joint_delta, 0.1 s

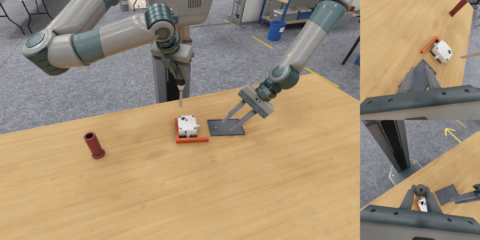R joints 60 42 -64 126 -81 89 125, 389 -103 216, -35 36 -86, 71 71 0, 32. L joints 97 20 -144 95 -19 20 -41, 552 43 60, -13 -55 -82, -72 -51 46, 34. Torso joints 759. Base. Camera 994 -313 589, -69 23 -69, 32 95 0

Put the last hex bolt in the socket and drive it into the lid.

R501499507502506505505490 L538444459505514476729500 T495 B500500500
